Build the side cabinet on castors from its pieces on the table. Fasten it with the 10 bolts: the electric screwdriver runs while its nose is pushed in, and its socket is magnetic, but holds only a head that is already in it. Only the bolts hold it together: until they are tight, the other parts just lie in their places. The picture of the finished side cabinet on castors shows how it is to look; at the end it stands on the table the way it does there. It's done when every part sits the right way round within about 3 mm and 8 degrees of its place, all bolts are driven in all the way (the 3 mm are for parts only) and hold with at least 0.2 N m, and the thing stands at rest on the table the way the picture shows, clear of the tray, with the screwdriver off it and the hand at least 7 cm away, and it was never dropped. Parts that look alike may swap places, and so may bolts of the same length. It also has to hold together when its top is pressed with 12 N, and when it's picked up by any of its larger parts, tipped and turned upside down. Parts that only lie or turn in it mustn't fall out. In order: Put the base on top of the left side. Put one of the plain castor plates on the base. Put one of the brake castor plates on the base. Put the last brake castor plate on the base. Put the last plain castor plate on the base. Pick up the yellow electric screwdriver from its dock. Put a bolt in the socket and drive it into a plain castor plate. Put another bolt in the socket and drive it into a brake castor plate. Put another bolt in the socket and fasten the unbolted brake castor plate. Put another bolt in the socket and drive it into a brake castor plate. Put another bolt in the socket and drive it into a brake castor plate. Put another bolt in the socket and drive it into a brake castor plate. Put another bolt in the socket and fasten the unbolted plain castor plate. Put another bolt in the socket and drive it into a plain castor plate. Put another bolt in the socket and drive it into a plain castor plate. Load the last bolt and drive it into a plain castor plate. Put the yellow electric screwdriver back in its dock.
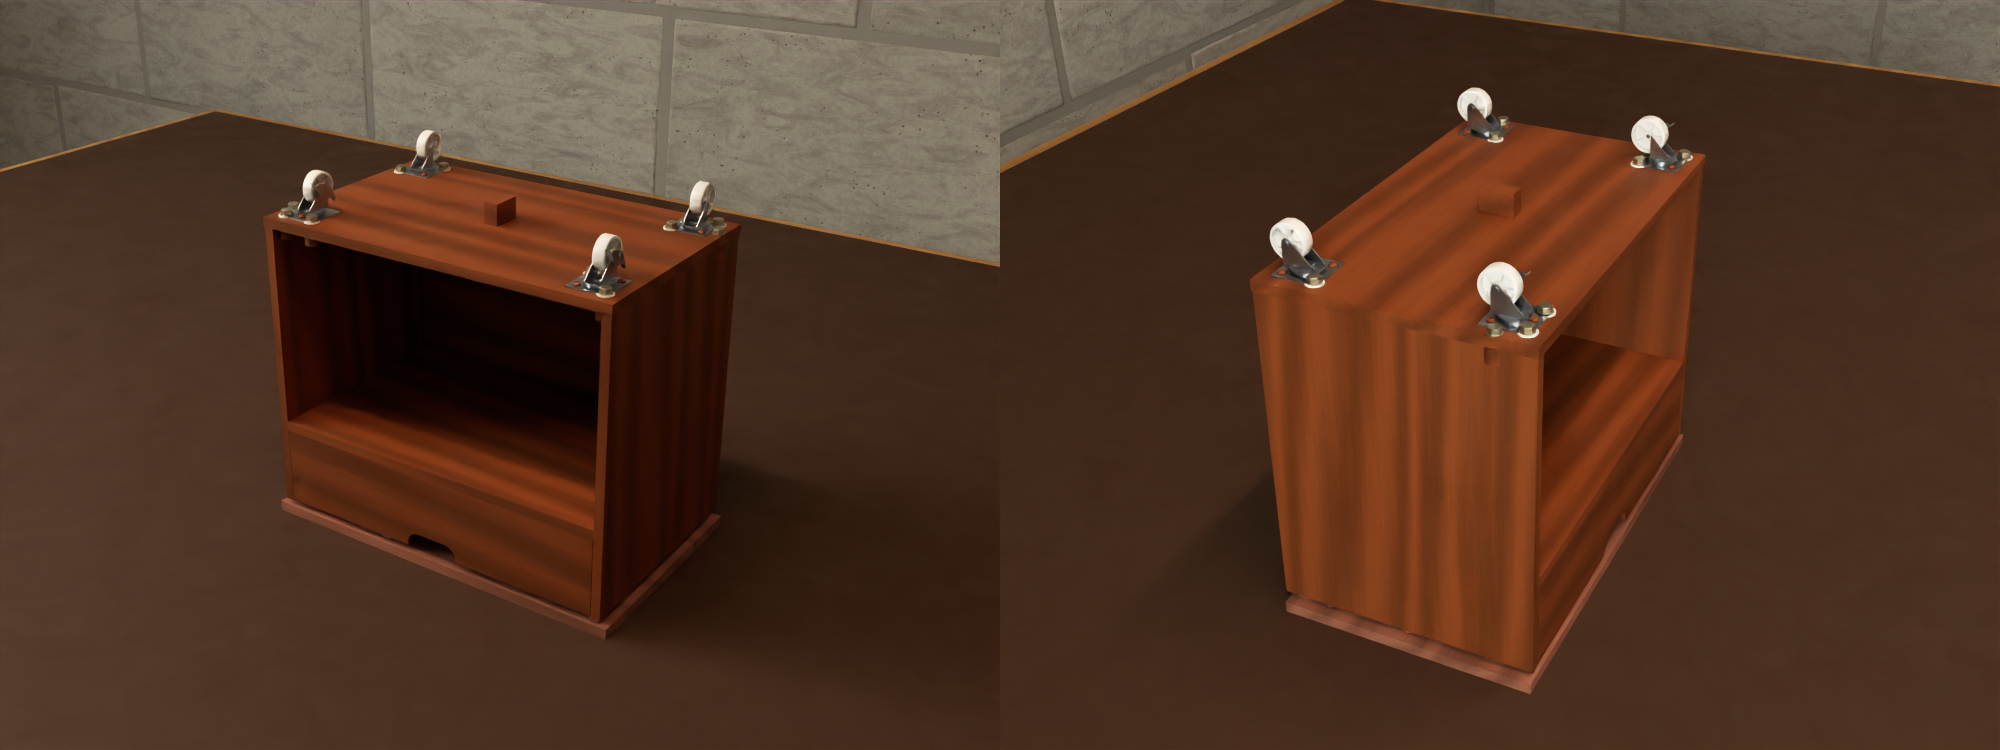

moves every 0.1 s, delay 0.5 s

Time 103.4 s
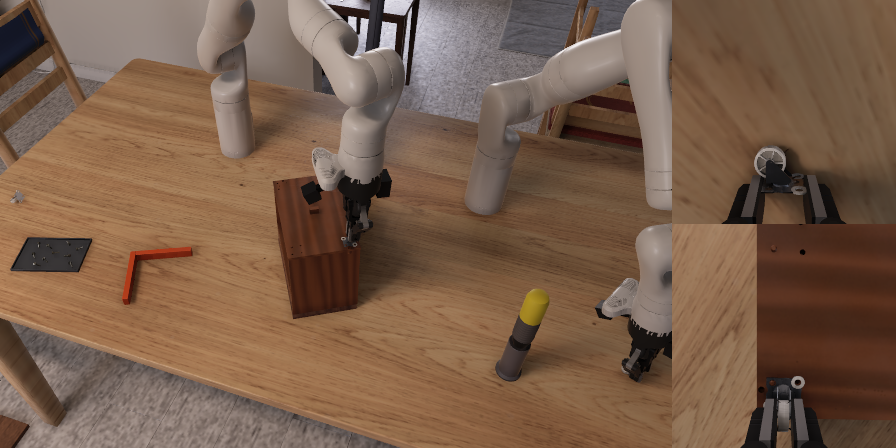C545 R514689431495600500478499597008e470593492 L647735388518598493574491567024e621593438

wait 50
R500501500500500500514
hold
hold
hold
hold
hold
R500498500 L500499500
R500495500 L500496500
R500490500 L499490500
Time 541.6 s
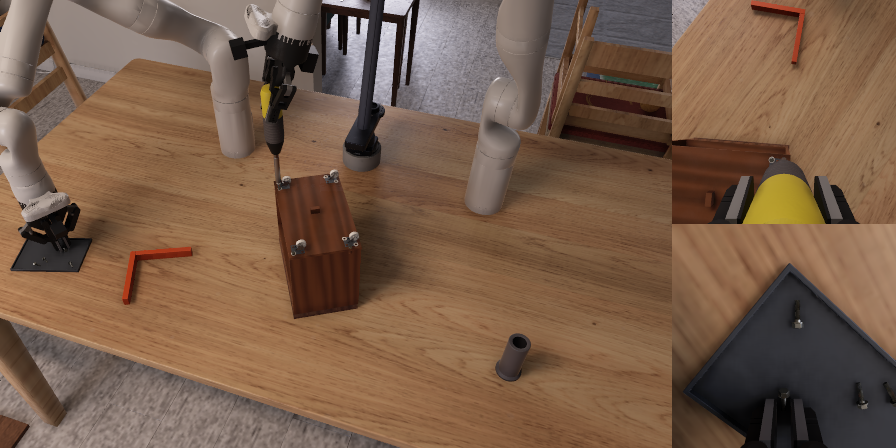C545 R353736467500600500423500436008e367603523 L475650471470595492472499596037e578569477

hold
hold
hold
hold
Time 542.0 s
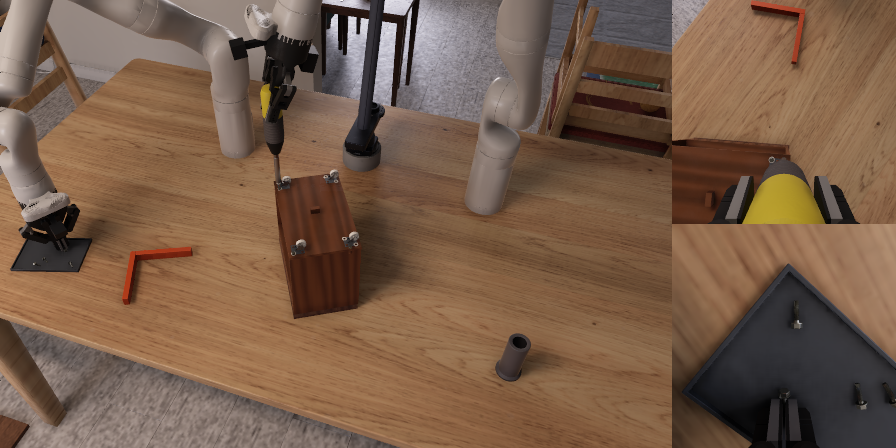C545 R353736467500600500423500436002e367603523 L475650471470595492472499596037e578569477

hold
hold
hold
hold
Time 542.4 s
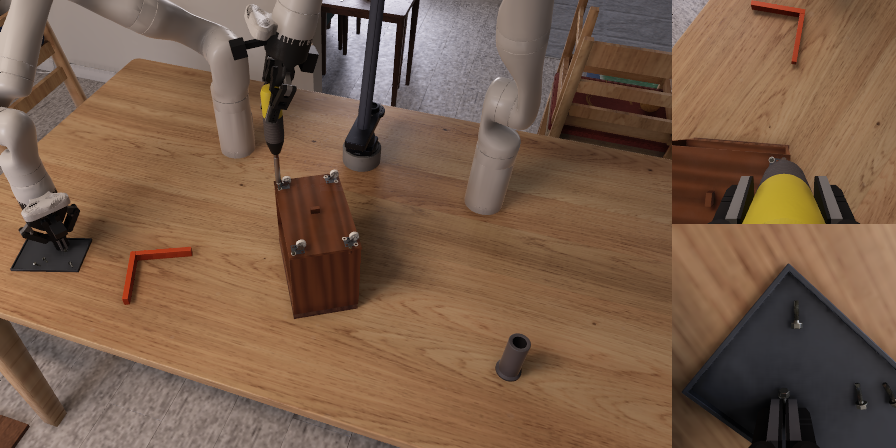C545 R353736467500600500423500436002e367603523 L475650471470595492472499596037e578569477

hold
hold
hold
hold
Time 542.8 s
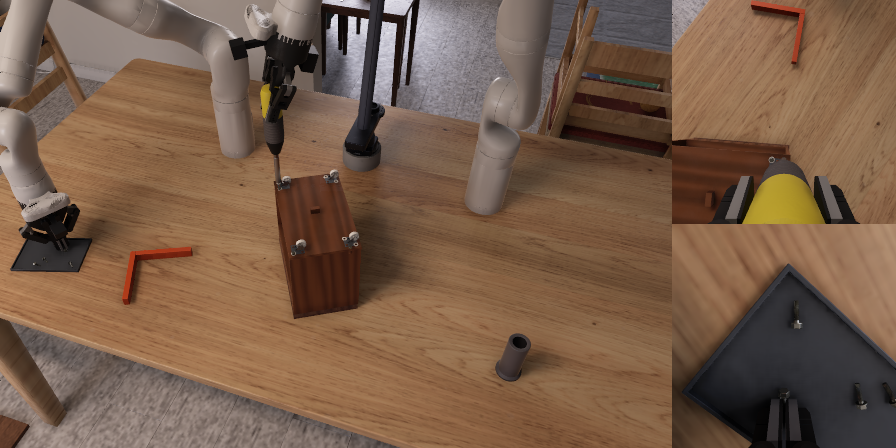C545 R353736467500600500423500436002e367603523 L475650471470595492472499596037e578569477

hold
hold
hold
hold
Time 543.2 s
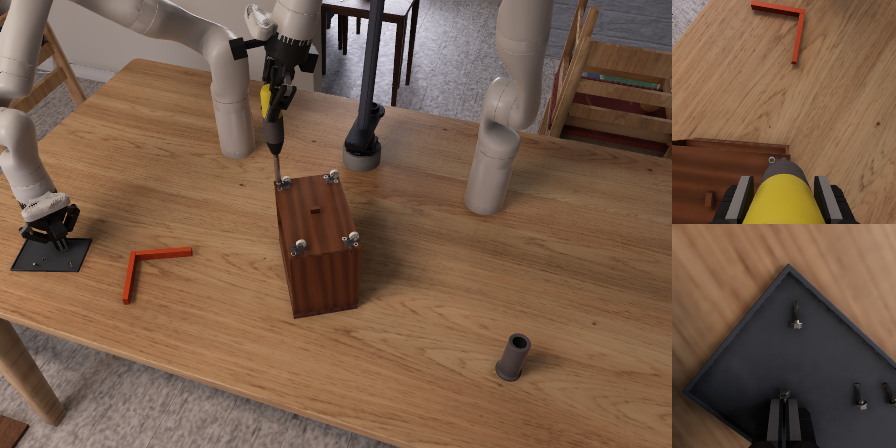C545 R353736467500600500423500436002e367603523 L475650471470595492472499596037e578569477

hold
hold
hold
hold
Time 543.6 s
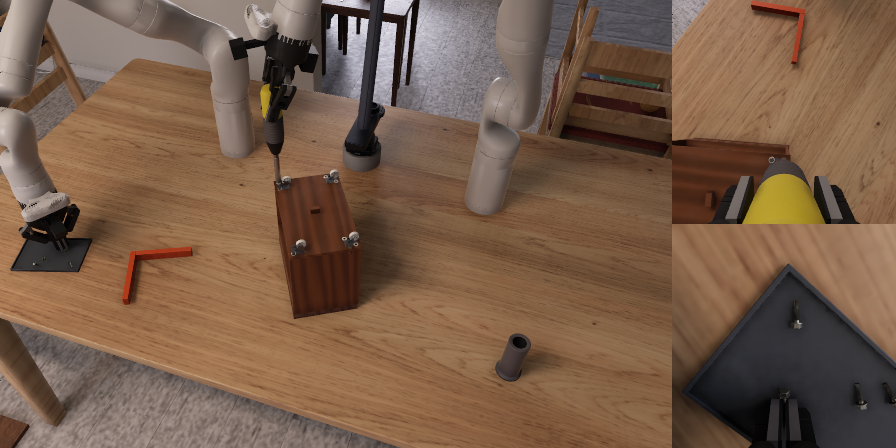C545 R353736467500600500423500436002e367603523 L475650471470595492472499596037e578569477

hold
hold
hold
hold
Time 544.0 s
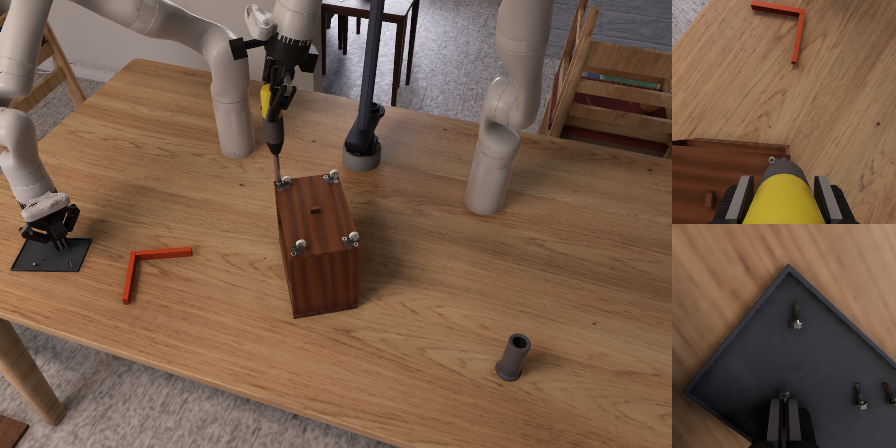C545 R353736467500600500423500436002e367603523 L475650471470595492472499596037e578569477

hold
hold
hold
hold
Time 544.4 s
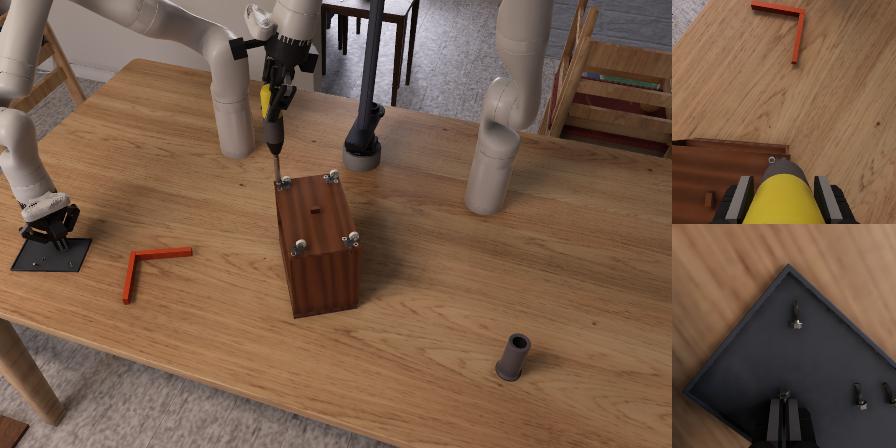C545 R353736467500600500423500436002e367603523 L475650471470595492472499596037e578569477

hold
hold
hold
hold
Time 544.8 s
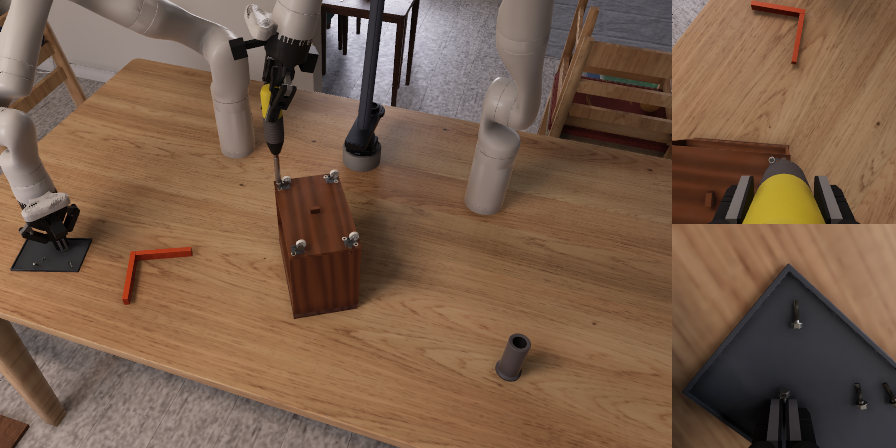C545 R353736467500600500423500436002e367603523 L475650471470595492472499596037e578569477

hold
hold
hold
hold
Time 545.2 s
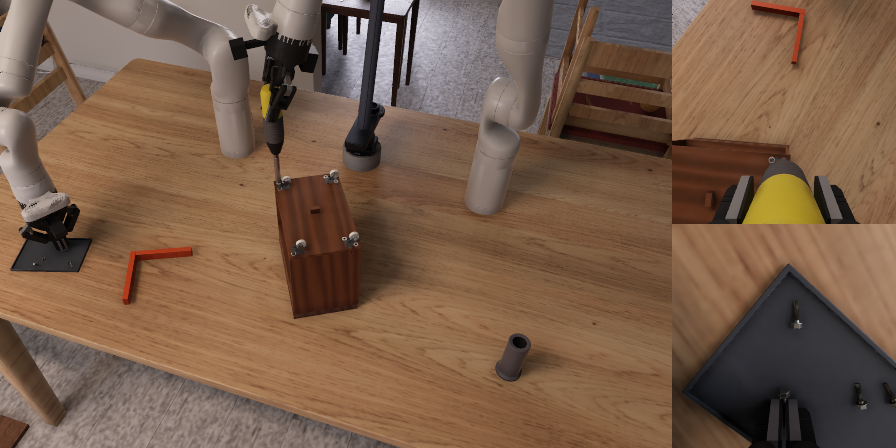C545 R353736467500600500423500436002e367603523 L475650471470595492472499596037e578569477

hold
hold
hold
hold
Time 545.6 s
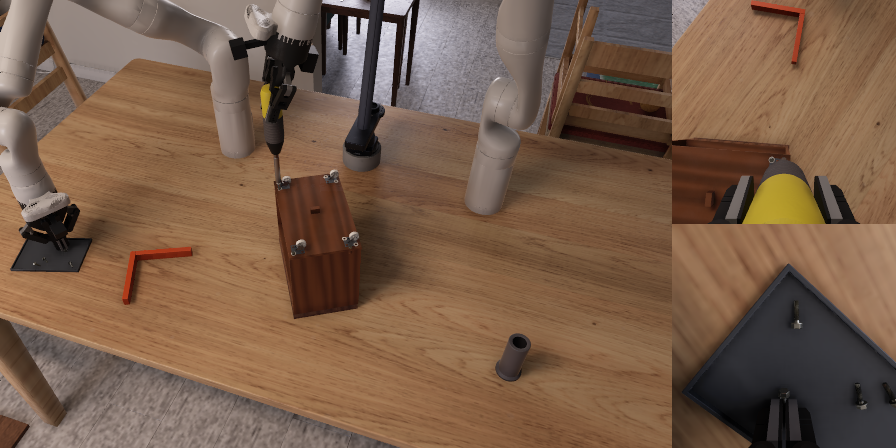C545 R353736467500600500423500436002e367603523 L475650471470595492472499596037e578569477

hold
hold
R500501501
R501497501
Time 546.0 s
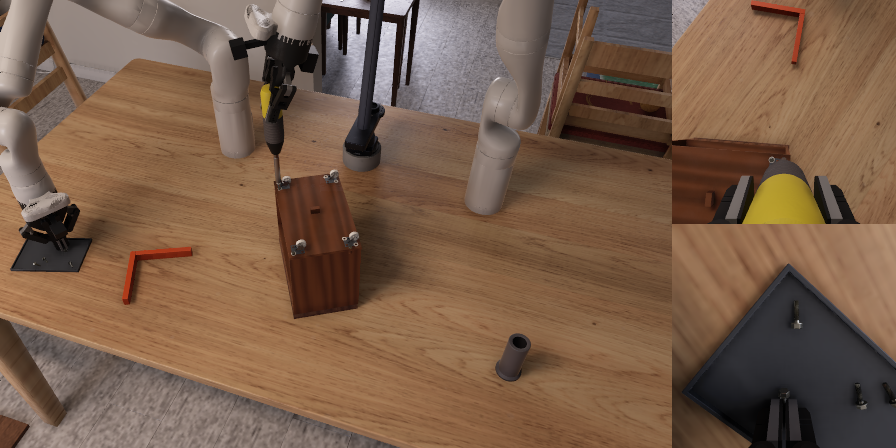C545 R353736467500600500423500436002e367603523 L475650471470595492472499596037e578569477

R502491501
R503481499500498499500 L501504500
R508474498500496498500
R519470496501493495500
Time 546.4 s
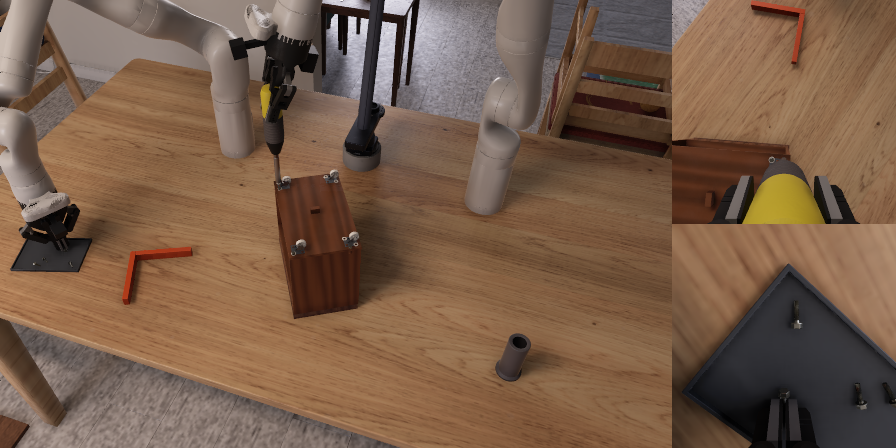C545 R353736467500600500423500436002e367603523 L475650471470595492472499596037e578569477

R530470494502490493500
R538471492503488492500
R544474491502487491500
R548478491502487490500e502499496 L500504500
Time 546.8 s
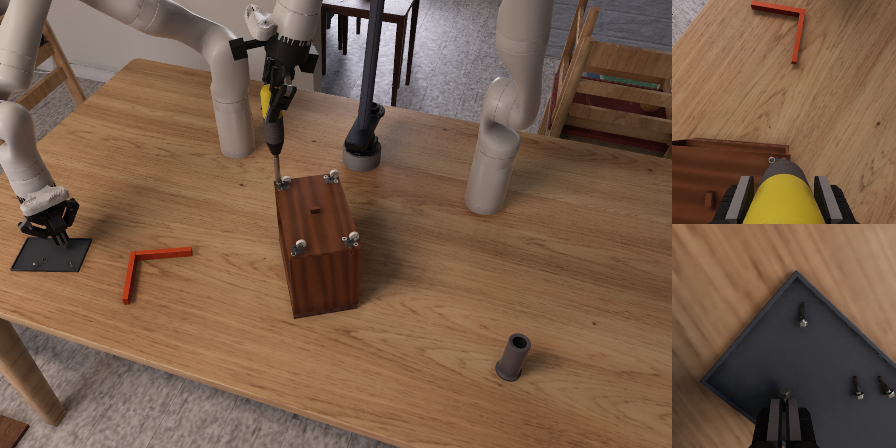C545 R354731467501600500424501435002e368601524 L475650471470595492472499596037e578569477

R547479491502487491500
R548480491501487490500
R548480492500487490500
R548482493500487490500 L500504500
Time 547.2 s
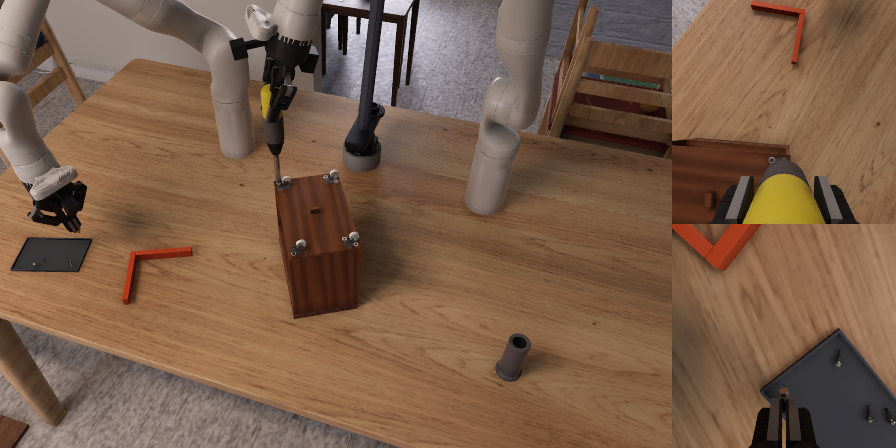C545 R368718465511599504436510424002e372596527 L475650471469595492472499596037e578569477

R549483492500487490500
R547483491500488489500
R547483490499488489500e497510486 L501504500
R548484490498488489500
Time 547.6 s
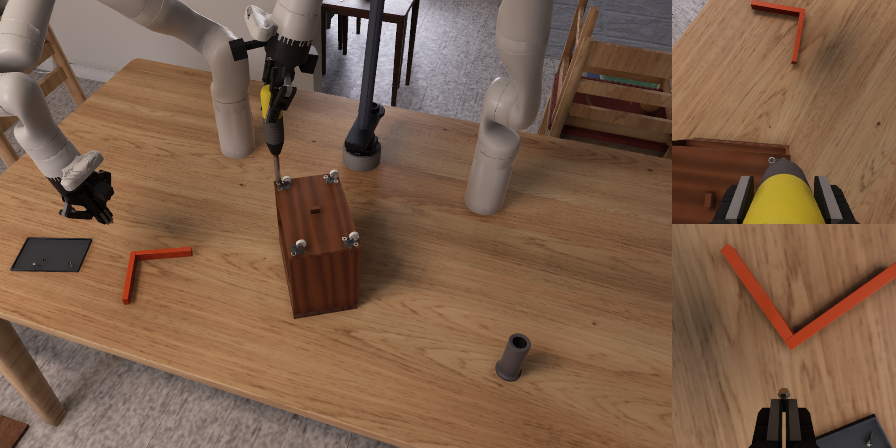C545 R388709462523597508453518413002e374595525 L475650471470595492472499596037e578570477

R549486490498488489500 L500504500
R550487491498489489500
R549486491498489490500
R549486491497489489500
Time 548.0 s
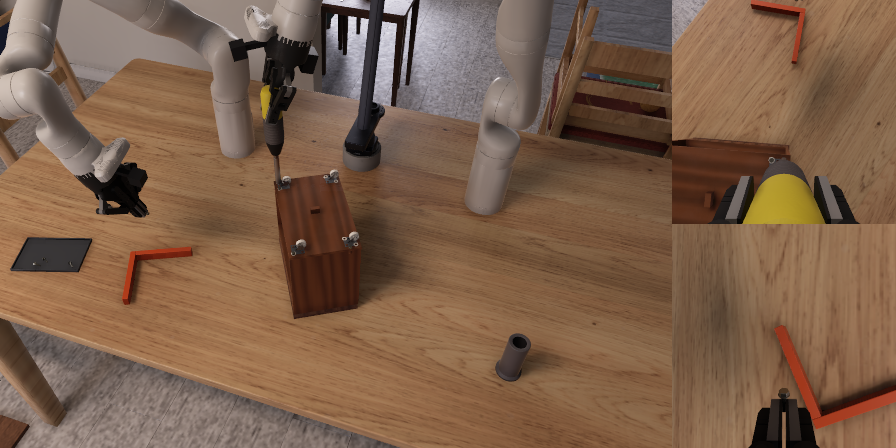C545 R409701458535593513474523406002e375596521 L475650471470595492472499596037e578570477

R551486491497489489500
R551487492496490489500
R551487492496490489500
R549488491495490488500
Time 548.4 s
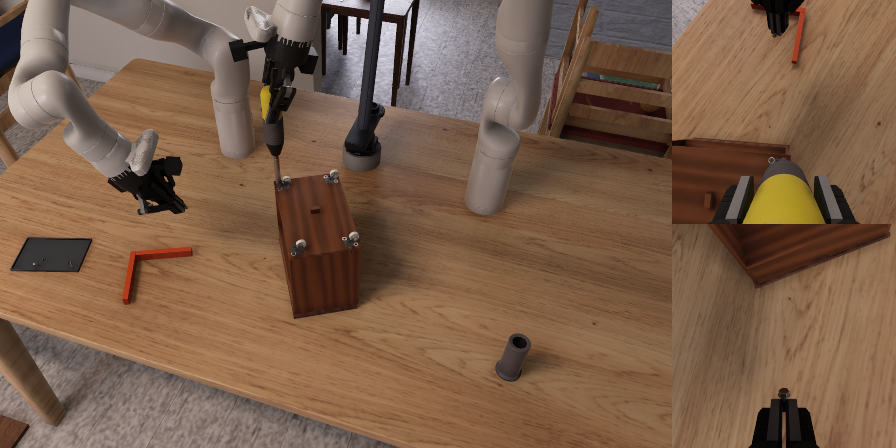C545 R430695455546587517494523403002e376599514 L475651471470595492472499596037e578570477

R550490491495490488500
R549495492495491489500e504522475
R546501493495492489500
R536508496496493491500
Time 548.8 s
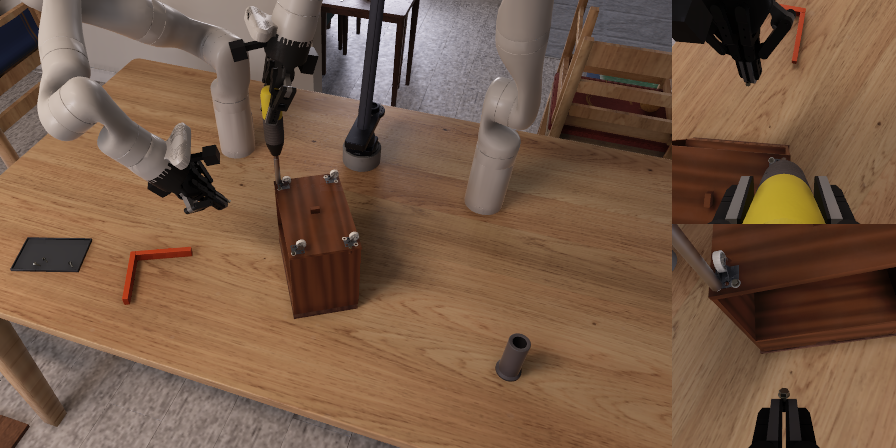C545 R452689451556580522513517402002e378604505 L475651471470595492472499596037e578570477

R525511497497495493500
R513511499498498496500
R503510500
R500506501
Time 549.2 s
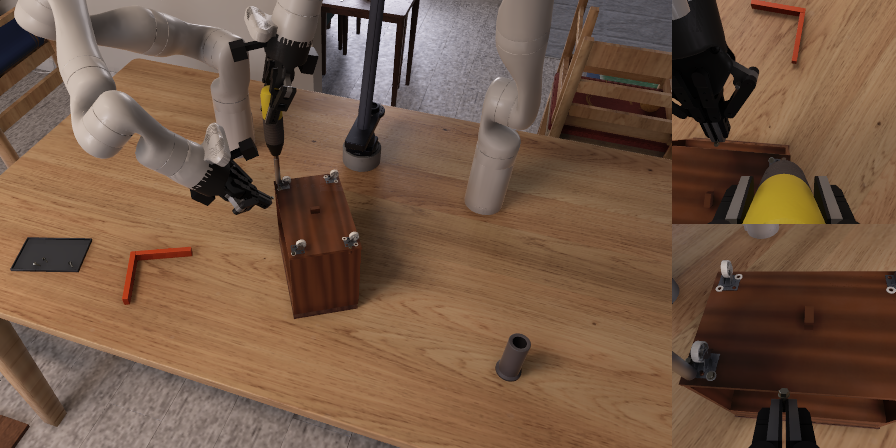C545 R474685448565571526530507405002e381611494 L475651471470595492472499596037e578570477

R499503500
hold
hold
R499502500500500500500
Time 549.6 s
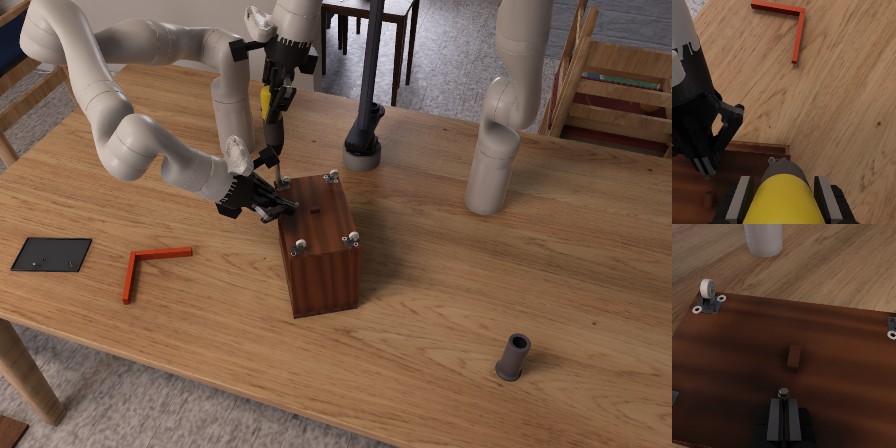C545 R483689447569567528536501407002e382619487 L475651471470595492472499596037e578570477

hold
hold
hold
hold
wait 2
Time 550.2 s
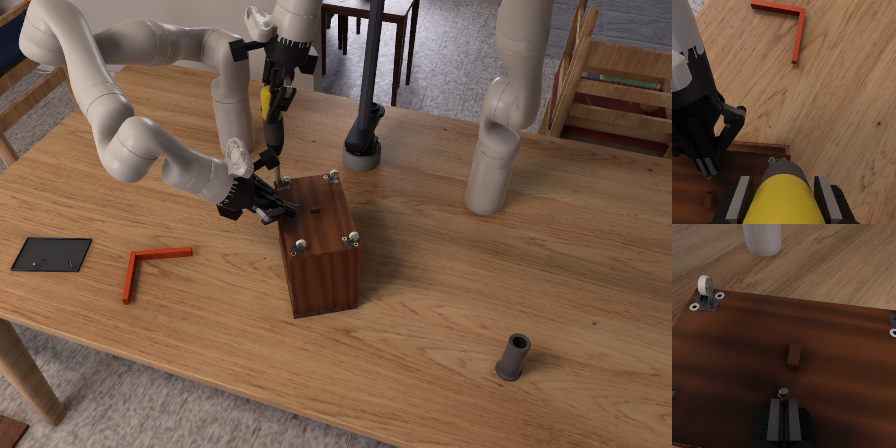C545 R484690447570566527536500407002e381620487 L475651471470595492472499596037e578570477

hold
hold
hold
hold
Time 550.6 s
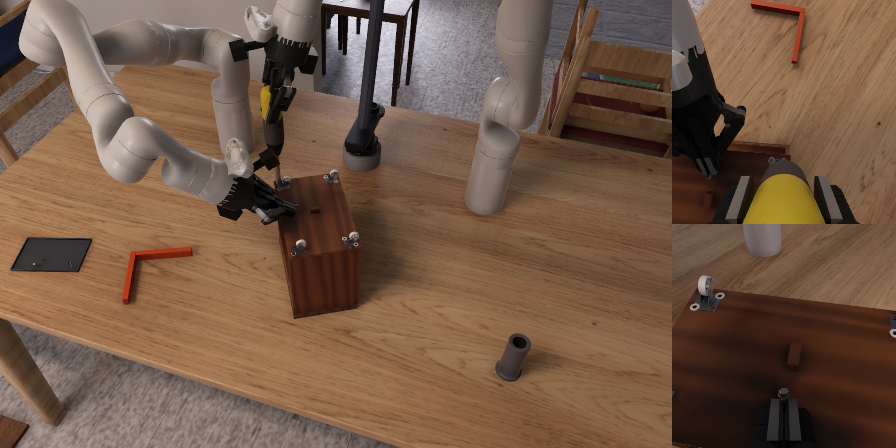C545 R484690447570566527536500407002e381620487 L475651471470595492472499596037e578570477

hold
hold
hold
hold
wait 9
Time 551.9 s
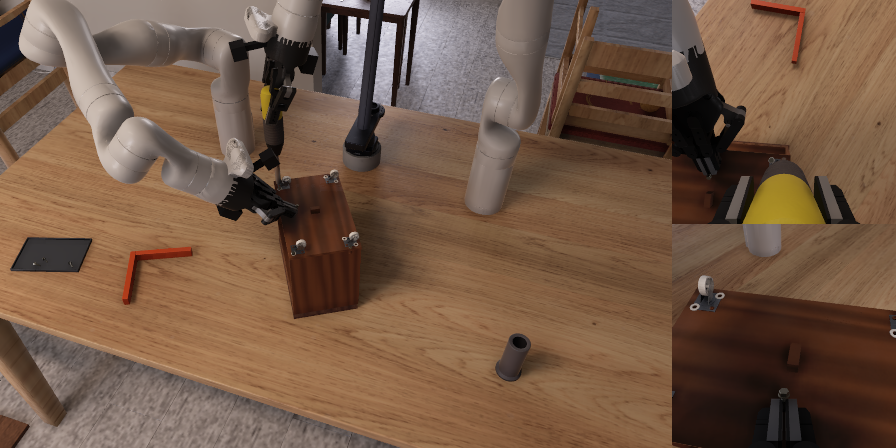C545 R484690447570566527536500407002e381620487 L475651471470595492472499596037e578570477

hold
hold
hold
hold
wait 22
